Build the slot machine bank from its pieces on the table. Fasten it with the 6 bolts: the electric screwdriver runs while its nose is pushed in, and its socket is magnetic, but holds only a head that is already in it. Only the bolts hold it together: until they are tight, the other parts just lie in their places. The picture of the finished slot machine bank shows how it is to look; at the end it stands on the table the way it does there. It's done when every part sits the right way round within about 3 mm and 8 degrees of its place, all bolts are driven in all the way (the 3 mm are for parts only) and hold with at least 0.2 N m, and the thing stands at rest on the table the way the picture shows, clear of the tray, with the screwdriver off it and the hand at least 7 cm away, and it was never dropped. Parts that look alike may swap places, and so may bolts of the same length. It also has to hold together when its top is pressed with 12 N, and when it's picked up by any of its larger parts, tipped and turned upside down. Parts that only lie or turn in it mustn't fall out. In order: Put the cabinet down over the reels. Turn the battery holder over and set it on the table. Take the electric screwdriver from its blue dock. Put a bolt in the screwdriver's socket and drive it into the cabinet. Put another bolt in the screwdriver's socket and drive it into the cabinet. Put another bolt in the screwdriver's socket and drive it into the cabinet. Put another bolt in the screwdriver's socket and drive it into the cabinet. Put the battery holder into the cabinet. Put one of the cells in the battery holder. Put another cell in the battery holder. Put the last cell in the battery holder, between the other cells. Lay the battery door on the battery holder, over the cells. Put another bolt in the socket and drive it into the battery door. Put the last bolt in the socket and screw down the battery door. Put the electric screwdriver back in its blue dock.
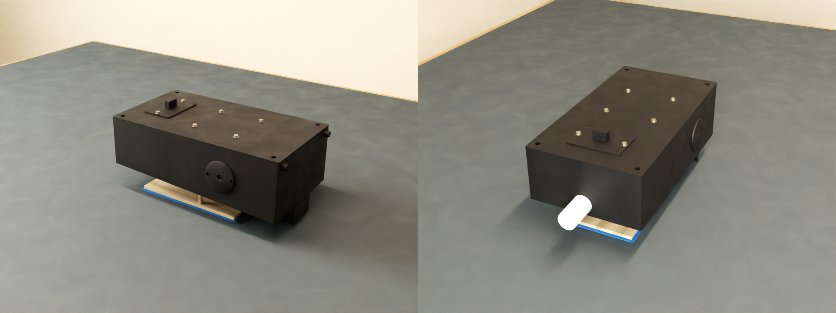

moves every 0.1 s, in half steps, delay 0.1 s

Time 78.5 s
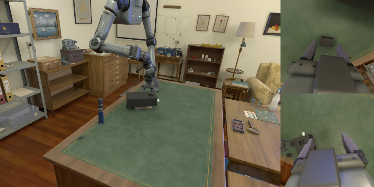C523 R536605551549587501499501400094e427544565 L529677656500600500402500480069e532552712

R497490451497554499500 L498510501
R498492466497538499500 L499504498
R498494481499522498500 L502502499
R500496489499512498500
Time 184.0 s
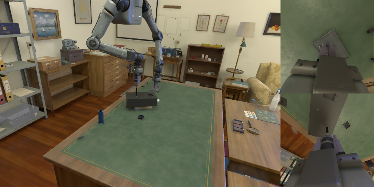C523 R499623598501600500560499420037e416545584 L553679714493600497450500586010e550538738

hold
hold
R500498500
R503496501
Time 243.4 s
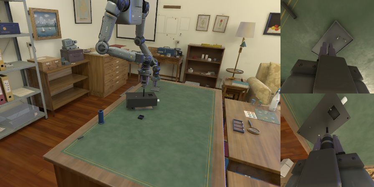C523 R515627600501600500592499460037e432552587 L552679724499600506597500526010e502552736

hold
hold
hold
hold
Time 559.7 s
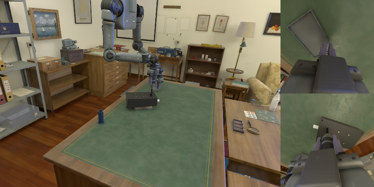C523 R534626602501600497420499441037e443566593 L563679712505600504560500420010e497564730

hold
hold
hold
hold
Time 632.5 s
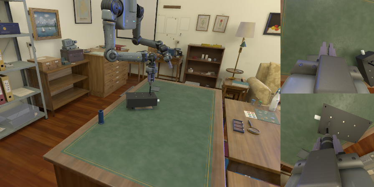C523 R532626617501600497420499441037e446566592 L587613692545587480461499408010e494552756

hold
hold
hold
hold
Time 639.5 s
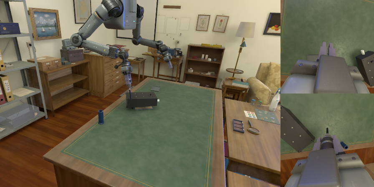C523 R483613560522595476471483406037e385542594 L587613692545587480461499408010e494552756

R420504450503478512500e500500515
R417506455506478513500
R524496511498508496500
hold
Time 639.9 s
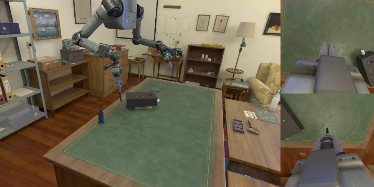C523 R465614549518597481490483402037e384540599 L587613692545587480461499408010e494552756

hold
hold
R499498498
R498498501501498502500
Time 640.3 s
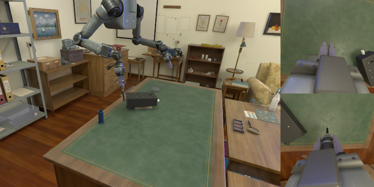C523 R473613552520595478481482403037e386542603 L587613692545587480461499408010e494552756

R474498485502492506500e498498486
R448500470503486507500
R437502466506482508500
R436506467507482510500
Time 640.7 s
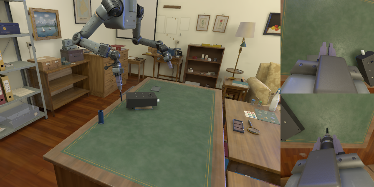C523 R467613549518596480488482402037e385541600 L587613692545587480461499408010e494552756

R427506462508480514500
R415502460511476515500
R411502460514476513500
R413512465514476513500
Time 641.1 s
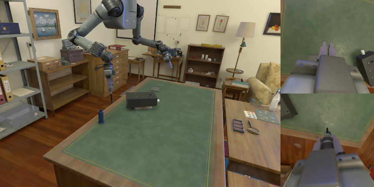C523 R450615542512599490505489401036e380535589 L587613692545587480461499408010e494552756

R434536474511482510500
R458552483508490508500
R482544493503494503500
R495528498
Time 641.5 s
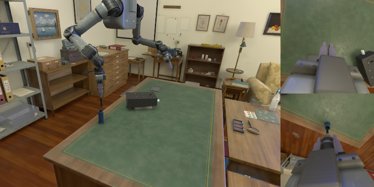C523 R435622536505600500519499402037e378531581 L587613692545587480461499408010e494552756

R498516501
R501508502
R500504500
hold
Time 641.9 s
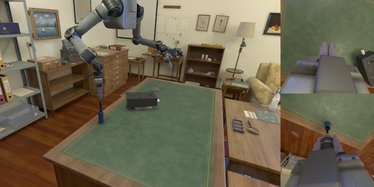C523 R434627536505600501521499402037e379533581 L587613692545587480461499408010e494552756

R502500499
hold
hold
hold
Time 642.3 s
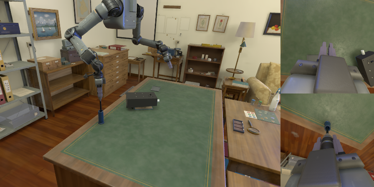C523 R435627536505600500520499402037e380533581 L587613692545587480461499408010e494552756

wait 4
R499500498
R497514499
R499530498501502502500
R499534498
R499530498
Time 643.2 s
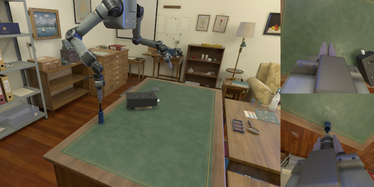C523 R434632536504600501520500402037e381534581 L587613692545587480461499408010e494552756

R497524499
R498522501e506512508
R500520500
R500524500
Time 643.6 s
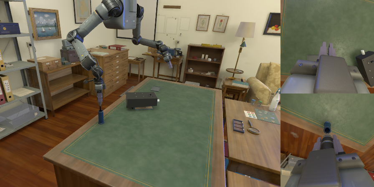C523 R434638536504600501520500402037e383537582 L587613692545587480461499408010e494552756

R500534500
R500544500
R500546500
R502542499
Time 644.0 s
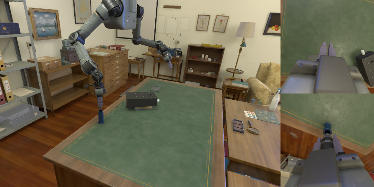C523 R434647535504600501520500402037e385540581 L587613692545587480461499408010e494552756

R500532500
R499518498
R499508498
R500504500
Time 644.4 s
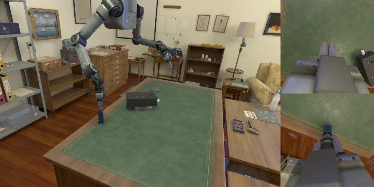C523 R434654536504600501520500402037e388542581 L587613692545587480461499408010e494552756

R500502500
hold
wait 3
R499502498498500501533
hold
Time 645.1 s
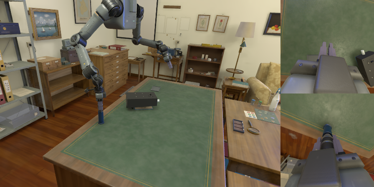C523 R434654536504600501520500402037e388543581 L587613692545587480461499408010e494552756

hold
R499502498500500500500
hold
hold
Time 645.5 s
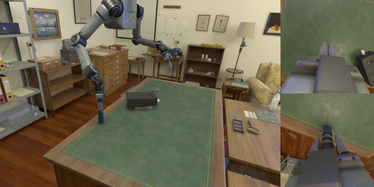C523 R434654535504600501520500402056e388543581 L587613692545587480461499408010e494552756

hold
hold
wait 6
R500496500
R500478500
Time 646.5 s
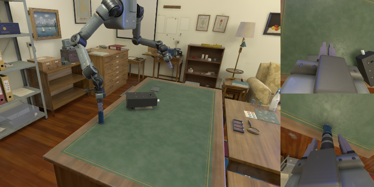C523 R434654535504600500520500402070e388543581 L587613692545587480461499408010e494552756

R500454500
R497434499
R499422498
R500418500e478476505
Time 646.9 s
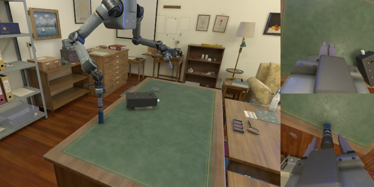C523 R434643535504600500520499402070e385539581 L587613692545587480461499408010e494552756

R498420501
R498438501
R500458500
R500480500
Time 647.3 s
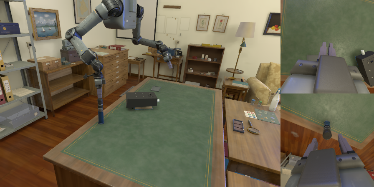C523 R434627535504600500520499402070e380534582 L587613692545587480461499408010e494552756

hold
R502500499
hold
hold
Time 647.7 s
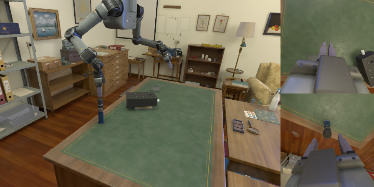C523 R434626535504600500520500402070e380533581 L587613692545587480461499408010e494552756

hold
hold
hold
hold
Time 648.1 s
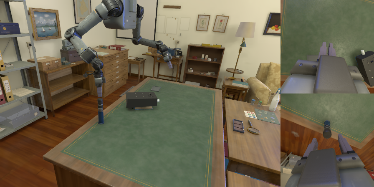C523 R434626535504600500520500402070e380533581 L587613692545587480461499408010e494552756

hold
hold
hold
hold
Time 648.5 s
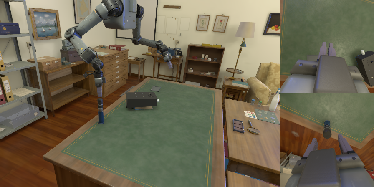C523 R434626535504600500520500402070e380533581 L587613692545587480461499408010e494552756

done
